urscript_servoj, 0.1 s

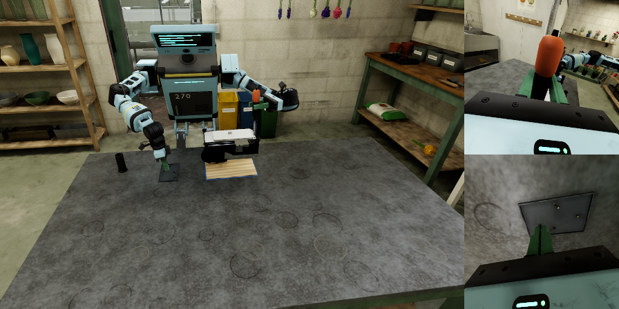R joints 122 21 -111 68 -74 64 129, 628 -126 814, 4 16 -99, -100 -6 -5, 2. L joints 83 50 -24 78 -45 66 -61, 620 300 1120, 35 -94 1, -94 -35 -1, 29. Torso joints 375. Base. Camera 1752 76 1593, -84 9 -54, 11 99 0
servoj([2.1243, 0.3670, -1.9414, 1.1807, -1.2927, 1.1192, 2.2455]) # right
rq_move(251) # right
servoj([1.4418, 0.8770, -0.4252, 1.3581, -0.7881, 1.1553, -1.0701]) # left
rq_move(188) # left
set_torso([0.375])
set_base([0.000, 0.000, 0.0000])

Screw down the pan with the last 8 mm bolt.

servoj([2.1038, 0.4398, -1.8723, 1.2543, -1.2877, 1.0704, 1.9647]) # right
rq_move(255) # right
servoj([1.4658, 0.8629, -0.4447, 1.4060, -0.8079, 1.1184, -1.0214]) # left
rq_move(254) # left
set_base([0.000, 0.000, -0.0001])
